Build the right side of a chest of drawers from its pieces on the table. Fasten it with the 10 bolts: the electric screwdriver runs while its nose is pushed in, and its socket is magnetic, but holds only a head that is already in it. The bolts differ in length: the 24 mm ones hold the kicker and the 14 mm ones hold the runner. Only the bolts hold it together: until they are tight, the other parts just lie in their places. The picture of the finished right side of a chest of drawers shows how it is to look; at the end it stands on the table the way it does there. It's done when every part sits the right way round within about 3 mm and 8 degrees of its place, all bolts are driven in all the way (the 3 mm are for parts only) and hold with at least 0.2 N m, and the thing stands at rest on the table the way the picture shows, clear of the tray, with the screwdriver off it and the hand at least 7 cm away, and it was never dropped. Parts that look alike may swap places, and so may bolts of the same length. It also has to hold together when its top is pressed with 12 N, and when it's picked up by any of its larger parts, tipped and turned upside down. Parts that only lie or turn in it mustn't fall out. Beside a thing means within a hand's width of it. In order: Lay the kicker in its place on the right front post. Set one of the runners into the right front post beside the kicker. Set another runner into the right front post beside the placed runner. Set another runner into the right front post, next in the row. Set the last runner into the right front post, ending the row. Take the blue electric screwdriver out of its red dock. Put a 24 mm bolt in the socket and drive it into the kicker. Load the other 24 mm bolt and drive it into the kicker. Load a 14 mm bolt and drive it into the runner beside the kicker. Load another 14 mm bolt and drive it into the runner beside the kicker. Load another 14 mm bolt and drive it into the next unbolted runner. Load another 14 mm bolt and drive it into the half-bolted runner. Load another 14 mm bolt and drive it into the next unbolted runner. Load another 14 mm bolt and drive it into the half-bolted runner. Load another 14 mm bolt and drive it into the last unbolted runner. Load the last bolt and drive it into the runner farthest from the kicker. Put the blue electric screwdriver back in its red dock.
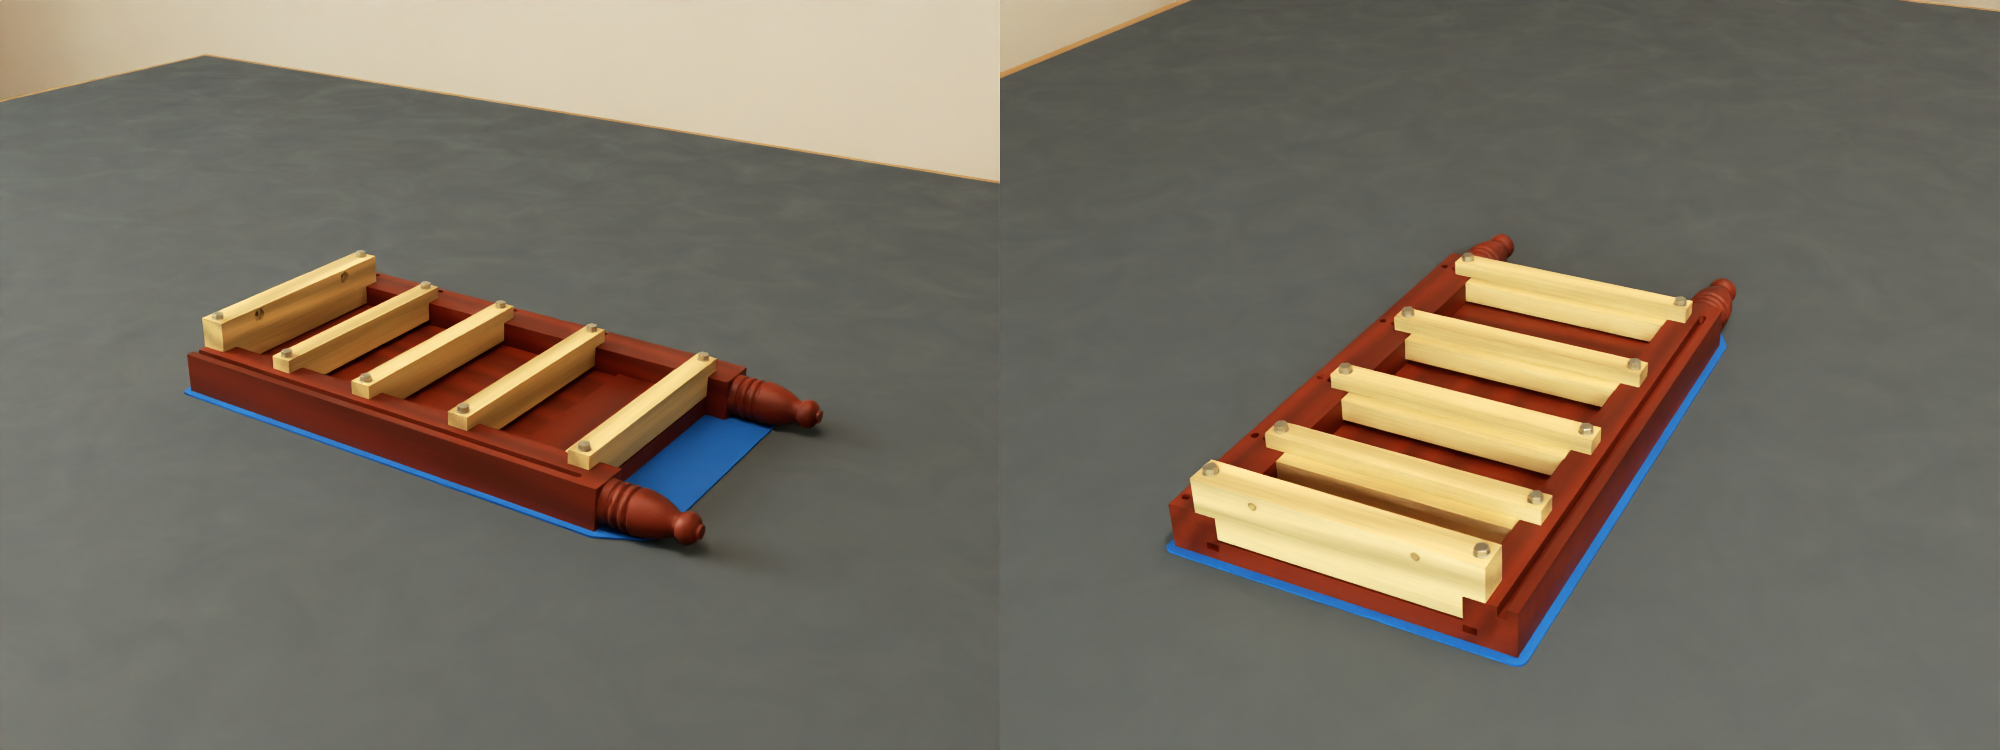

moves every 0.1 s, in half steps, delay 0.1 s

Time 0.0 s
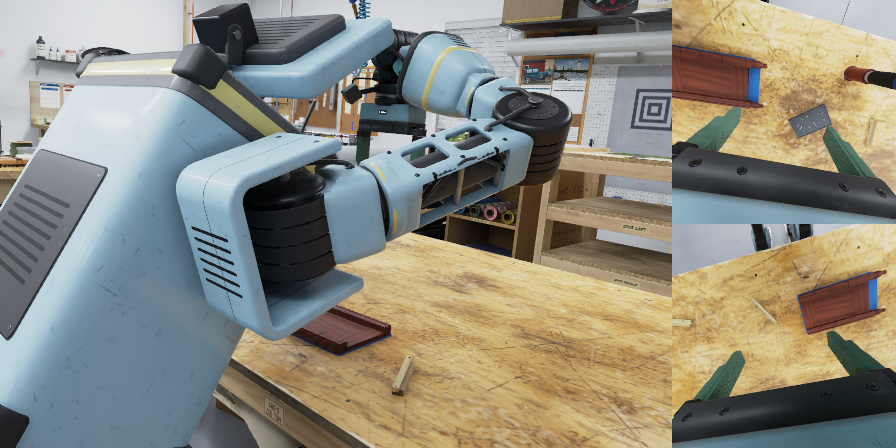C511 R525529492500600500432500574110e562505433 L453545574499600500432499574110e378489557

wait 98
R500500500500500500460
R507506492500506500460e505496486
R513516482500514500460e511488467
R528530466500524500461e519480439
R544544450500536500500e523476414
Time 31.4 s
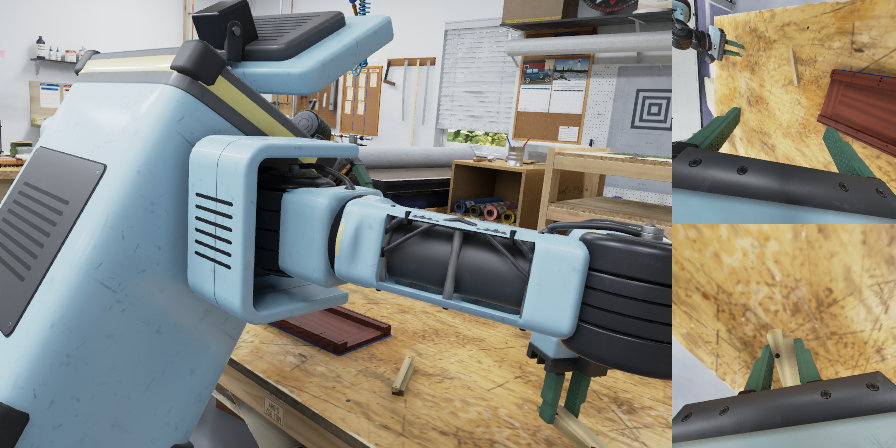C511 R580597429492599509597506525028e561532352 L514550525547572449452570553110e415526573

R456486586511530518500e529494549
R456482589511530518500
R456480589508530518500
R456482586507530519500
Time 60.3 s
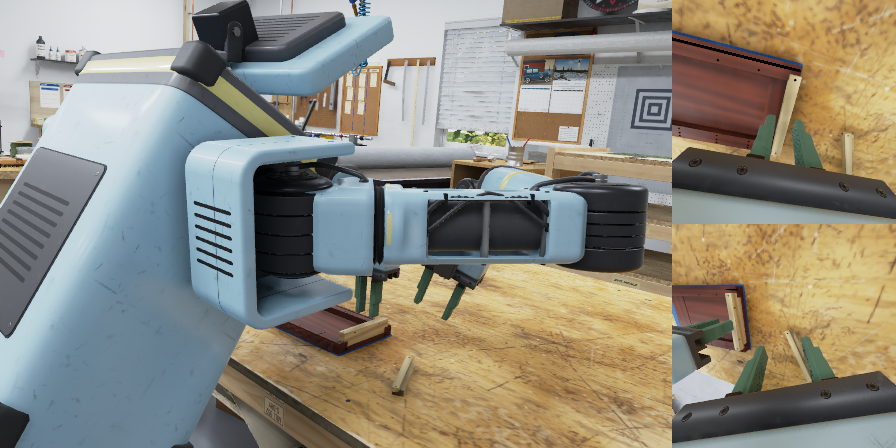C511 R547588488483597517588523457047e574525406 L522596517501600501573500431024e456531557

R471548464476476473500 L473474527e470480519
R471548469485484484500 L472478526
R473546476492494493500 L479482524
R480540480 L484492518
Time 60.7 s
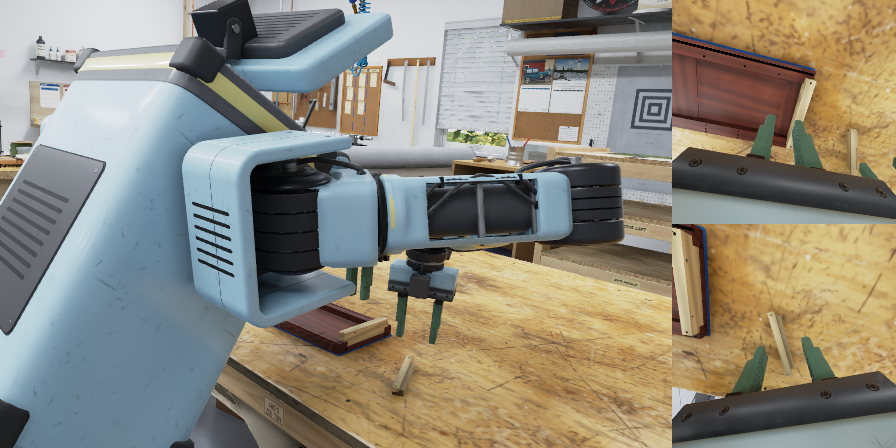C511 R541599481499600501595501470047e573525413 L516591523501600501573500431024e449528562

R488524487 L489492512
R494512492
L499500502
hold
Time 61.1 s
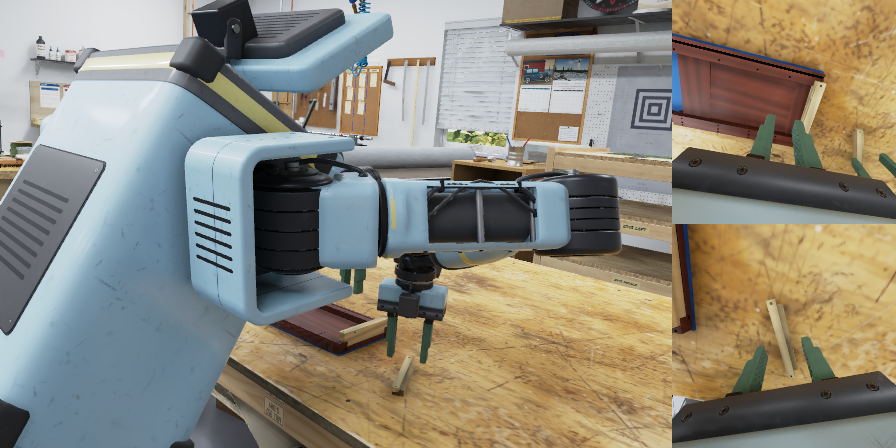C511 R538603478499600500595501469047e573527413 L515589525500600501573500431024e447528563

hold
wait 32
R500504500
R500510500
R500512500
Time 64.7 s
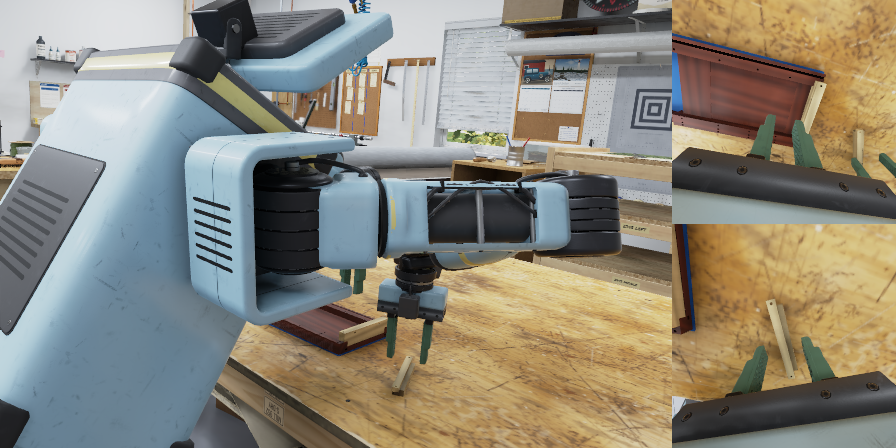C511 R538604478499600500595501469047e573527413 L514589525500600501573500431024e447528563

R500510500
R500508500
R500508500
R500510500
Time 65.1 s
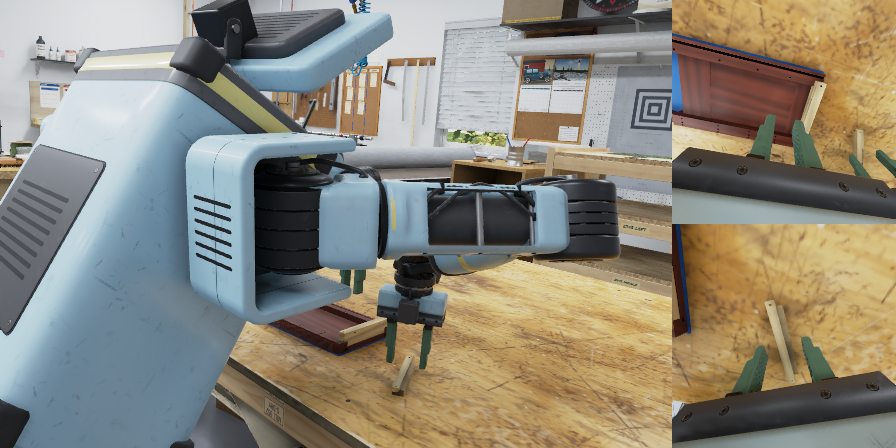C511 R538606478499600500595501469047e573529413 L514589525500600501573500431024e447528563

R500510500
R500510500
R498510499
R498510499
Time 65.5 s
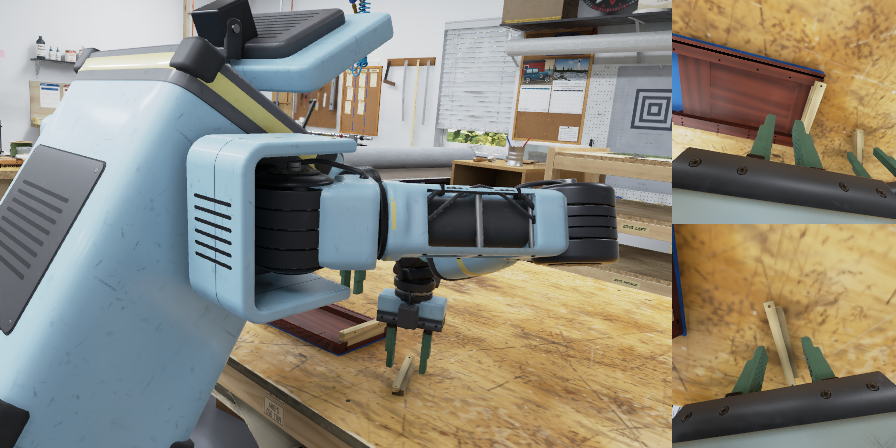C511 R538609478499600500595501469047e573530414 L515589525500600501573500431024e447528563

R500510500
R500510500
R500510500
R502510501
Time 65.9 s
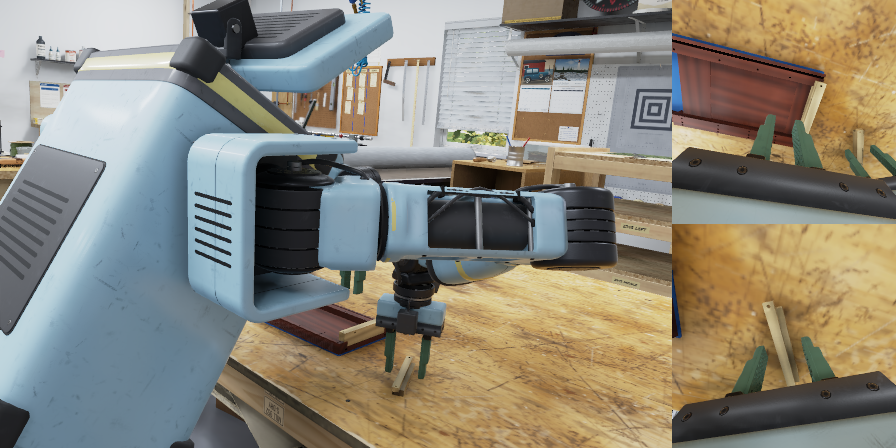C511 R538611478499600500595501469047e573531414 L515589525500600501573500431024e447528563

R502510501
hold
hold
hold
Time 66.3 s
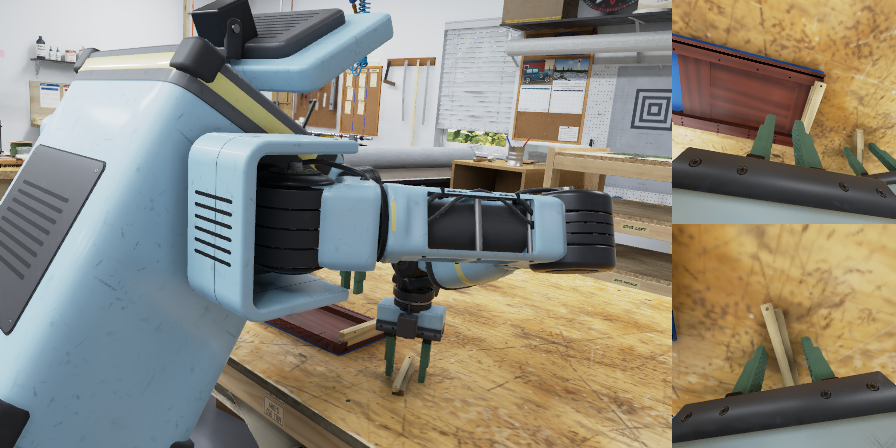C511 R538612478499600500595501469047e573532414 L515589525500600501573500431024e447528563

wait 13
R500500500500498500460
R500500500500498500460
R500500500500500500460
R500500500500500500470
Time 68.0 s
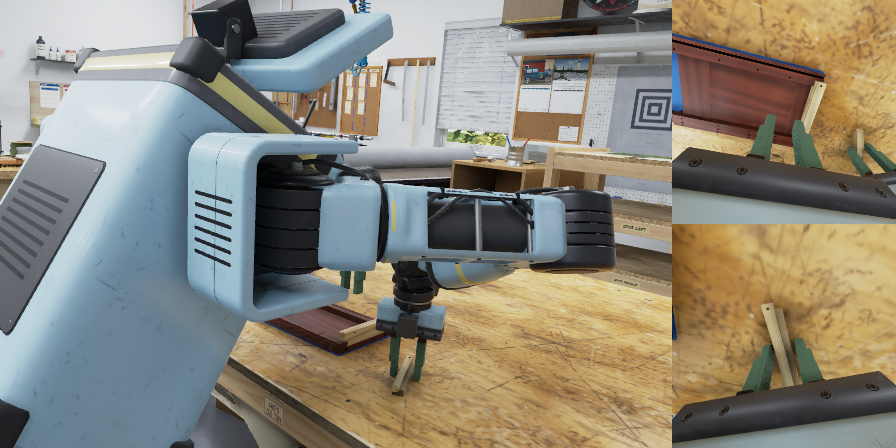C511 R538612478499600500595501470019e573532414 L515589525500600501573500431024e447528563

hold
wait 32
R498496499 L497500503
R498486499 L493500508
R500470500 L484500515
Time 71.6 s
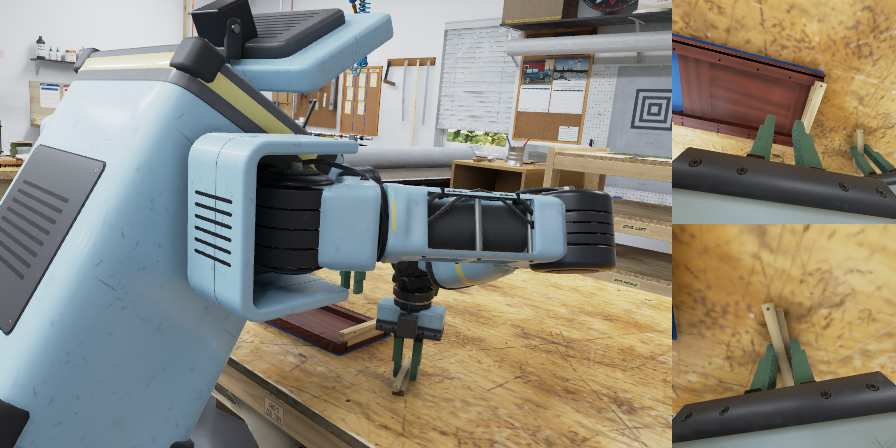C511 R538611478499600500595501470018e573531414 L514589526500600501573500431024e446528563

R500454500 L473500524
R495446506500504500500e499466502 L465500533
R488450519497508500500 L459500541
R477462541496514502500 L455500545
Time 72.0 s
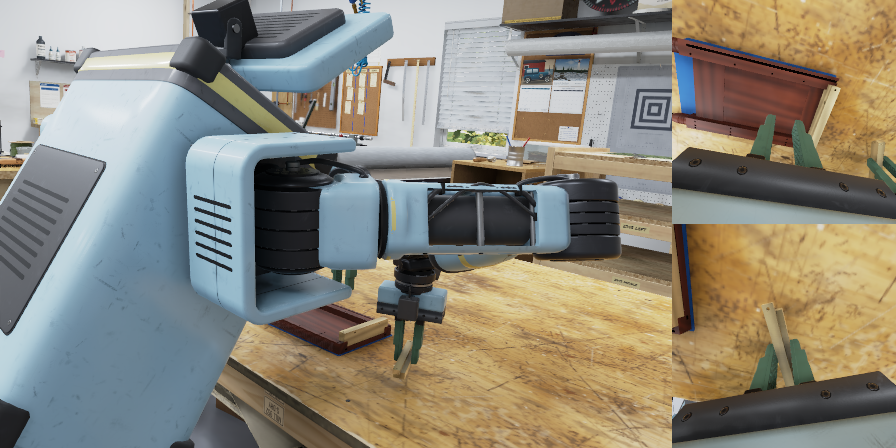C511 R538601479500600500595500468018e573525415 L508589532501600501573500431024e438528567

R466478566497520503500 L455502548
R460486582497526503500 L455502551
R457488585496528502500 L454502550e443496514
R454490585496528502500 L454500550
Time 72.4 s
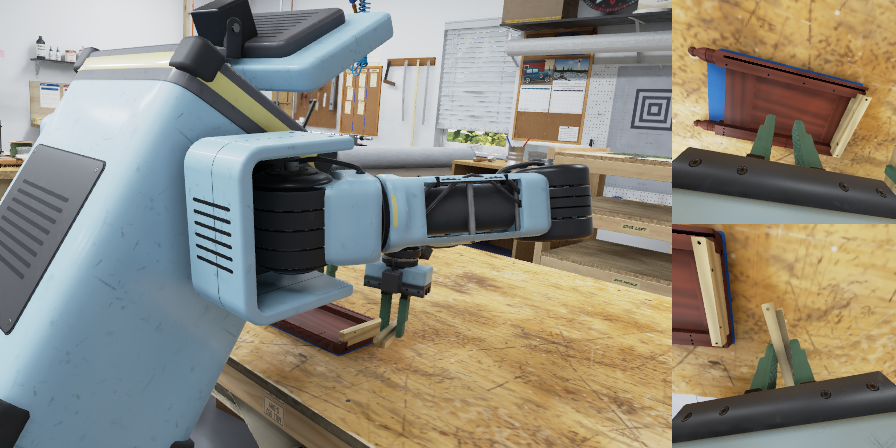C511 R530596494497600497588501453018e567524432 L498590543500600501573500431024e425528572

R453492587496528502500 L454500550
R455498578495528503500 L454502550
R461504572497522503500 L457498552
R466518560499514502500 L459498547
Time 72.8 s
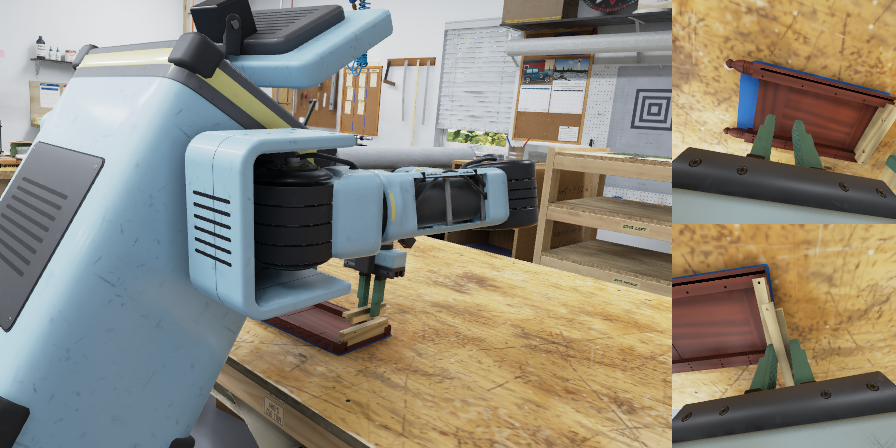C511 R520595512494600494576500435018e556527450 L488590554500600501573500431024e412528573

R475532547500508500500 L463498539
R482534535 L469500532
R489526522 L480500520
R494516513 L488500511
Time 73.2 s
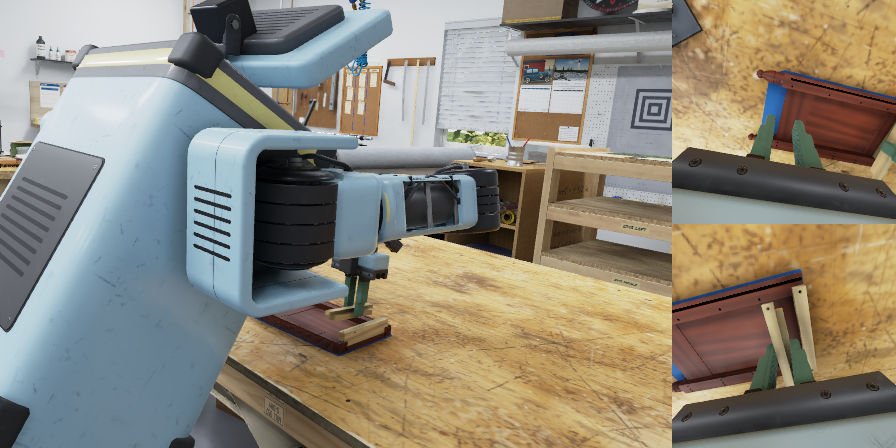C511 R515601522493600493573500431018e549531457 L480590562500600500573500431024e404529574

R498508506
hold
hold
hold
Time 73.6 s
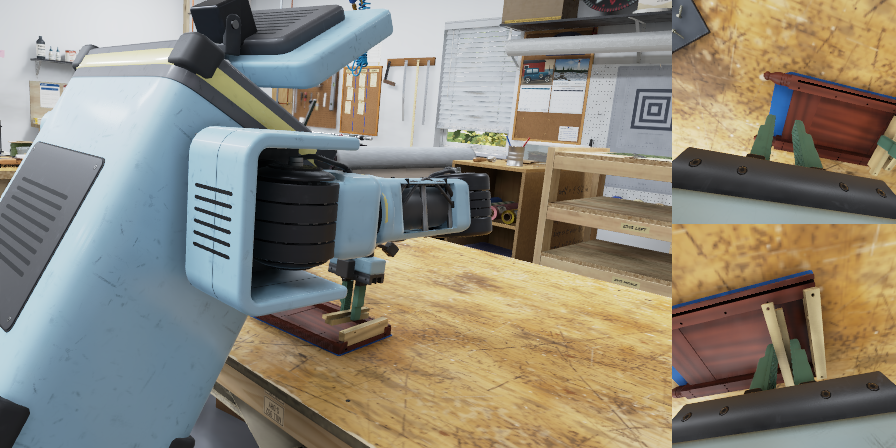C511 R515603523494600494573501432018e549532458 L479590563500600501573500431024e403529574

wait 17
R499504502
R497508503499500502500
R497510503
R497510503
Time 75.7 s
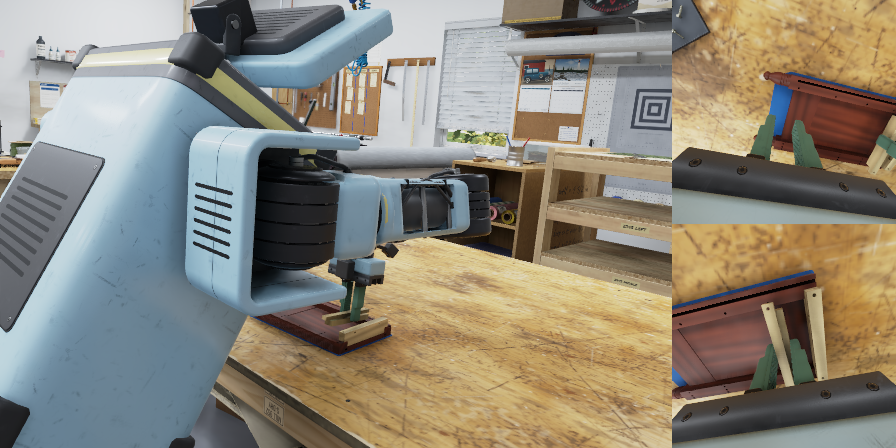C511 R514604524493600493573501432018e548533458 L479590563500600501573500431024e403529574

R499508502
R500508500
R502504501
R503502503
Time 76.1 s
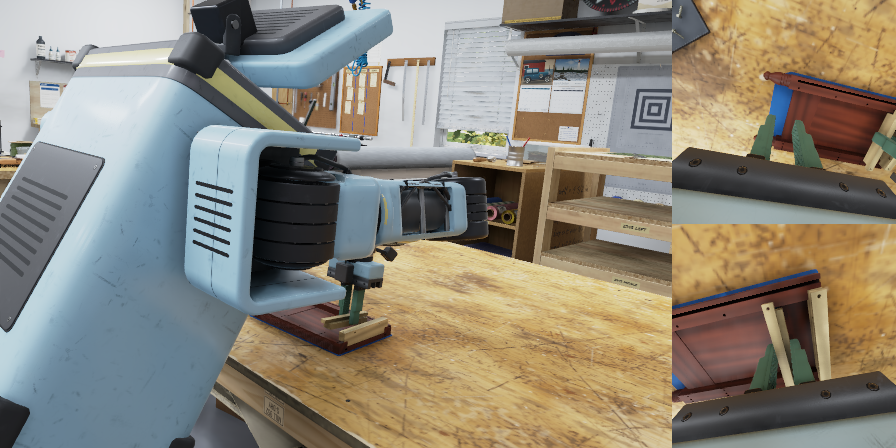C511 R514606524493600493573501432018e548534459 L479590563500600501573500431024e403529574

R503500503
R500502503501500498500
R500502503504500495500
R502504501505500494500
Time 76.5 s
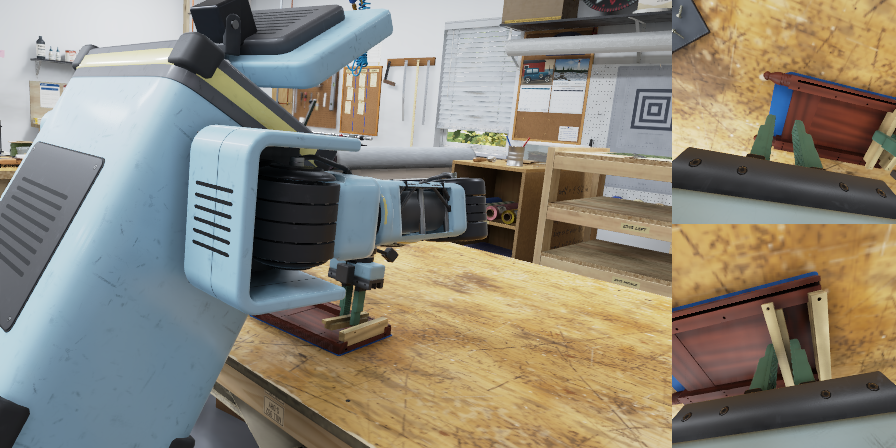C511 R514606524494600494573500431018e547534459 L479589563500600501573500431024e403529574

R502504501507500495500
R502506501507500495500
R502506501504500495500
R500506500504498495500
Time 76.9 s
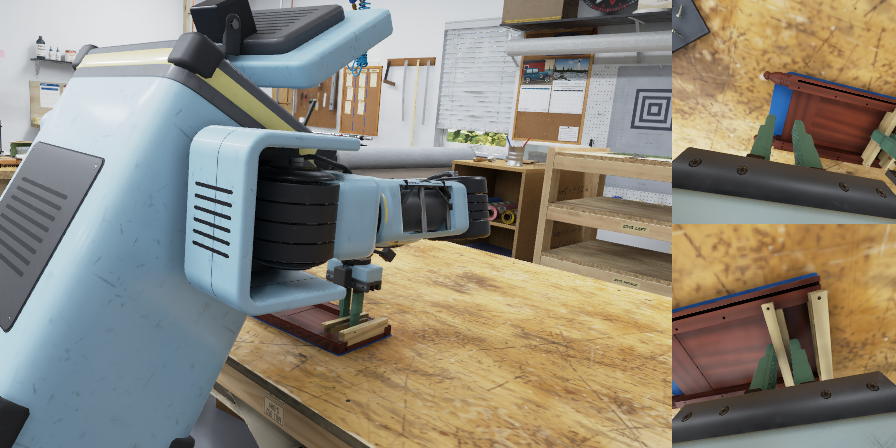C511 R514607524498600498573500431018e548533458 L479590563500600501573500431024e403529574

R500506500
R500508500
R500510500
R500510500
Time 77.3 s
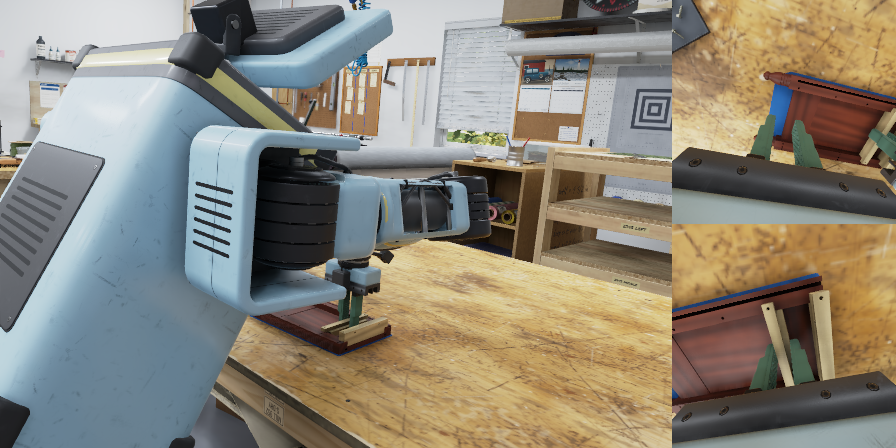C511 R514608524500600500573500432018e548534458 L479589563500600501573500431024e403529574

R500510500
R500512500
hold
R500508500500502500500
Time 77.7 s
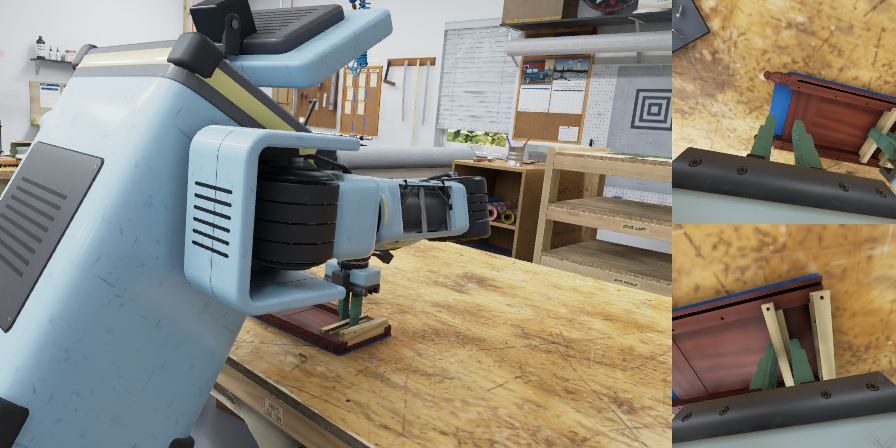C511 R514609524500600499573500432019e548534458 L479590563500600501573500431024e403529574

R500504500
R502500501
R502500501499500502500
hold
hold
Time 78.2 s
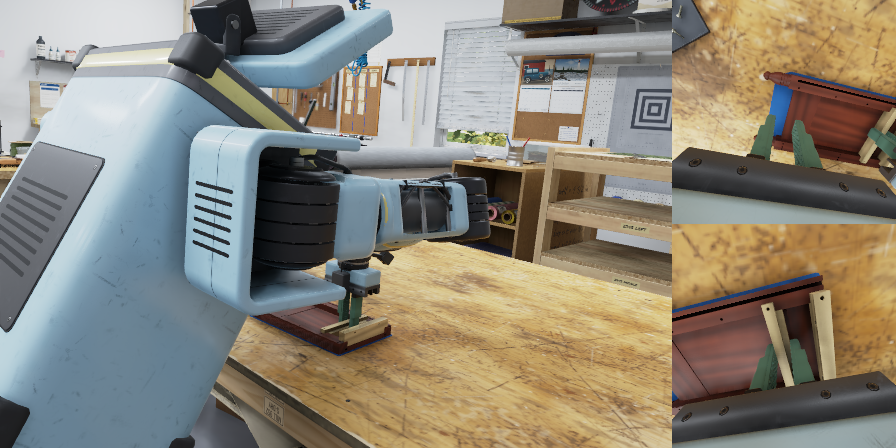C511 R514609524499600499573500432018e548534458 L479590563500600501573500431024e403529574

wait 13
R500500500500500500514
R500500500500500500510
hold
hold
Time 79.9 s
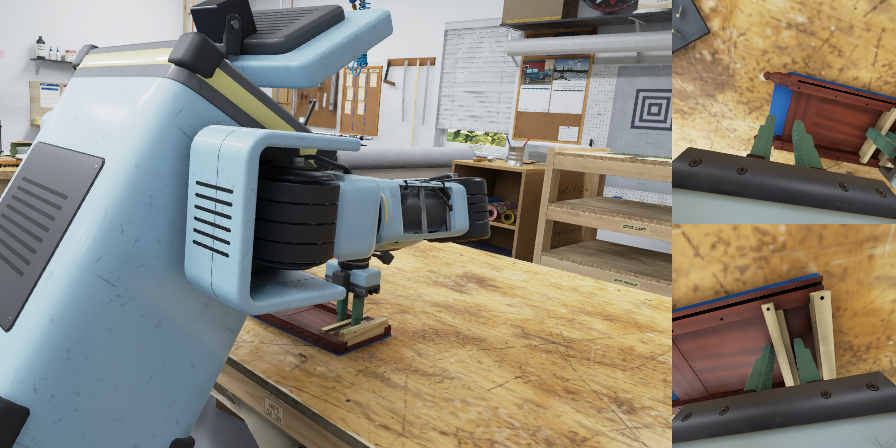C511 R514609524499600499573500432028e548534458 L479590563500600501573500431024e403529574

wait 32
R500496500
R500486500
R501470498
R503454500
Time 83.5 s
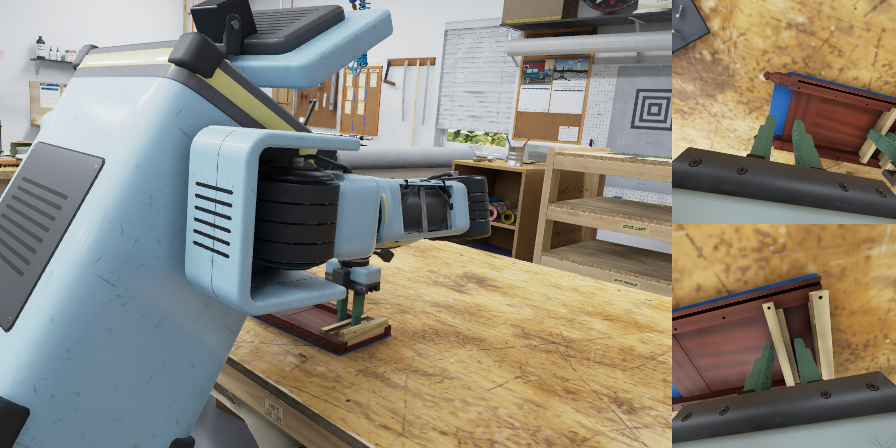C511 R514606524499600499573500432028e549532458 L479590563500600501573500431024e403529574

R500452500
R497462500
R499478502
hold
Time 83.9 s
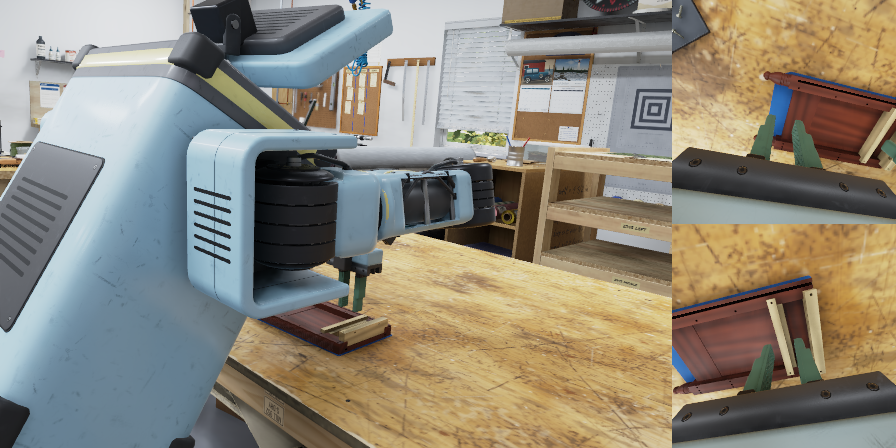C511 R514597524499600499573500432028e549528457 L479590563500600501573500431024e403529574

hold
R500500500
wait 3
B500501500
B500502500
R500500500 B500504500
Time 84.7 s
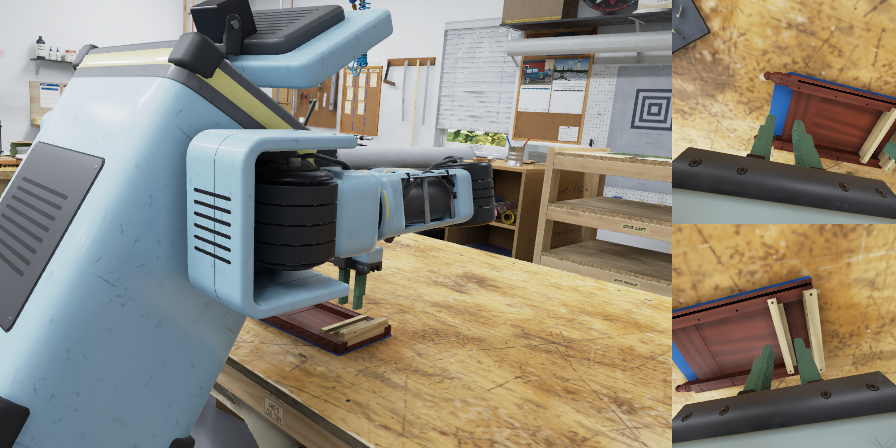C511 R514597525499600499573500432028e549528458 L479590563500600501573500431024e403529574

B500507500
B500509500
B500511500
B500513500
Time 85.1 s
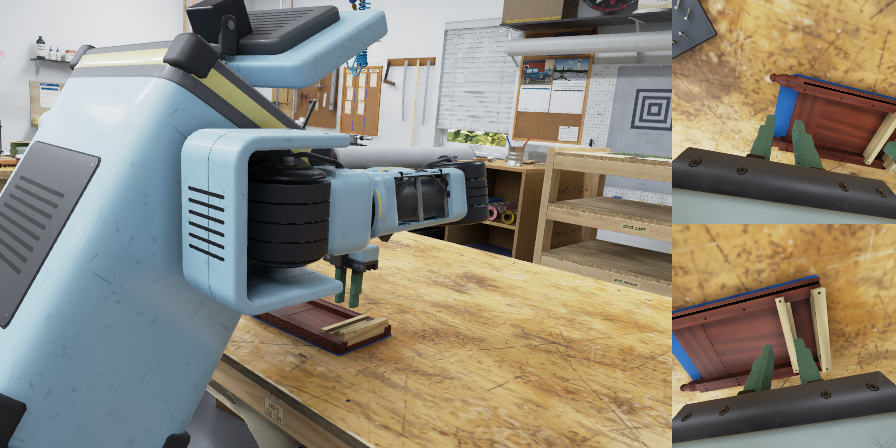C511 R512597527499600499573500432028e546528460 L477590566500600501573500431024e400529577

B500514500
B500516500
B500518500
B500520499
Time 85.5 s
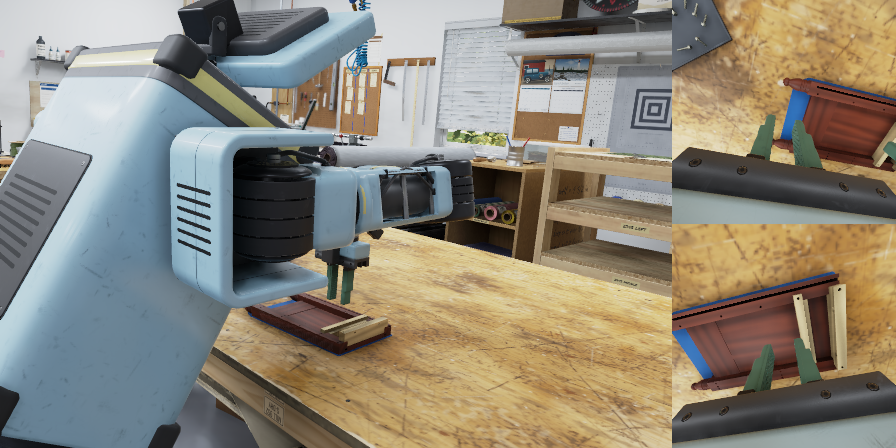C511 R507597532499600499573500432028e542528465 L472590571500600501573500431024e395529582

B500522499
B500524500
B500525500
B500527500
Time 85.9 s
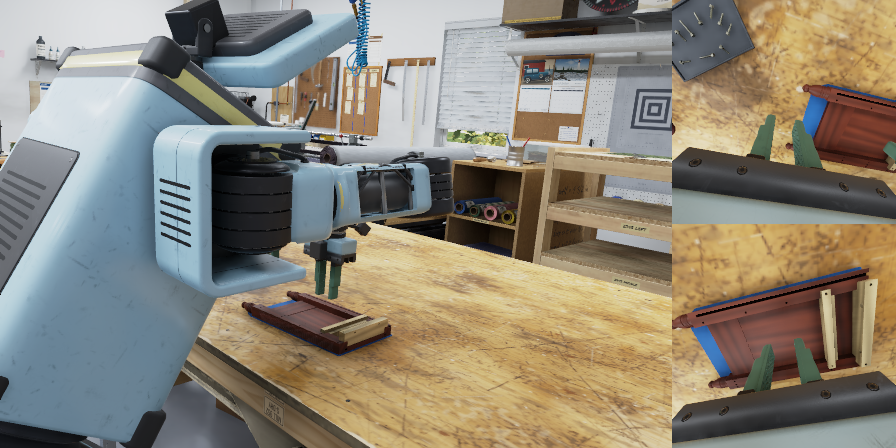C511 R500597540499600499573500431028e535528473 L465590579500600501573500431024e389529590

B500528500
B500529500
B500531500
B500533500
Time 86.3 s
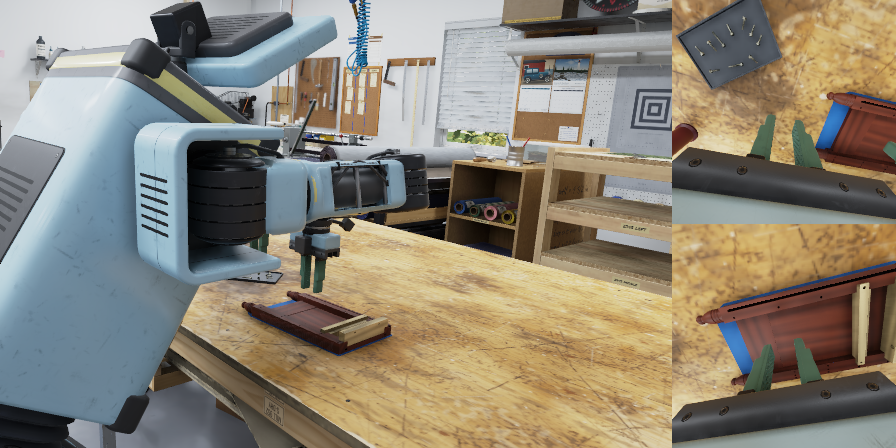C511 R491597550499600499573500431028e526528483 L456590588500600501573500431024e380529599

B500533499
B500534499
B500536500
B500537500
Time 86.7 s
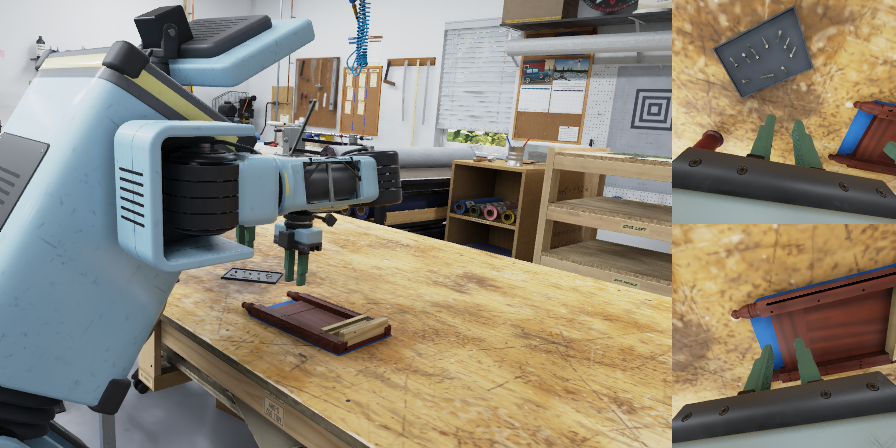C511 R481597561499600499573500431028e515528494 L446589600500600501573500431024e370529611

B500537500
B500537500
B500538499
B500539499
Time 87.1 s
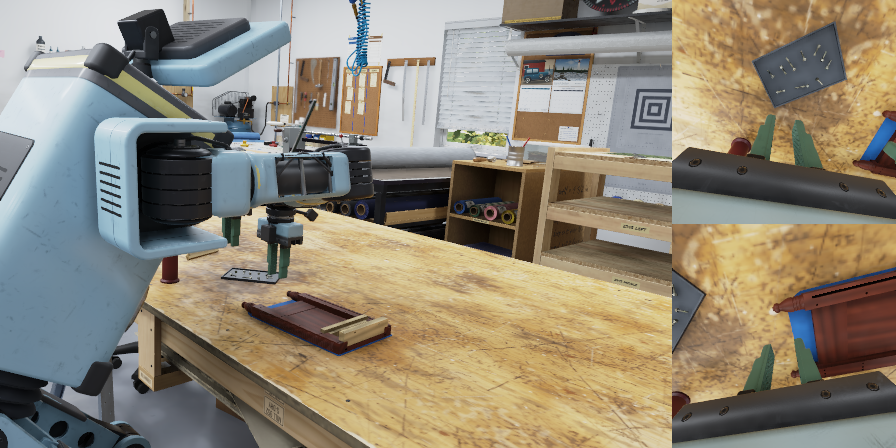C511 R470597573499600499573500431028e504528506 L435590612500600501573500431024e359529623

B500540500
B500540500
B500539500
B500540500
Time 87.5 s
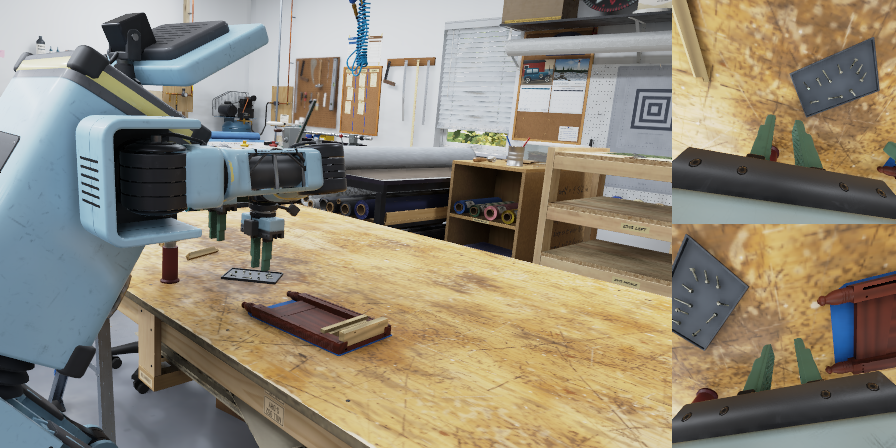C511 R458597586499600499573500431028e492528519 L423590625500600501573500431024e347529636

B500540499
B500539499
B500539500
B500539500
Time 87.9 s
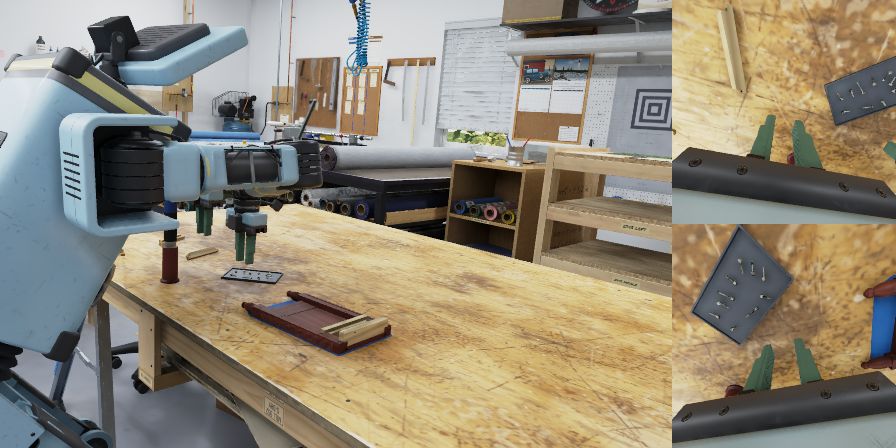C511 R446597599499600499573500431028e480528532 L411590638500600501572500431024e335529649

B500539500
B500538500
B500537499
B500536499
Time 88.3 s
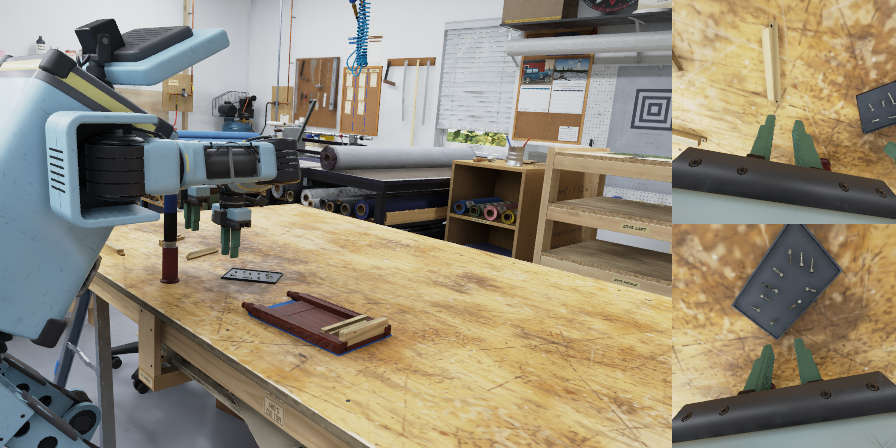C511 R435597612499600499572500431028e469528544 L400590651500600501572500431024e324529662

B500536500
B500535500
B500534500
B500532500
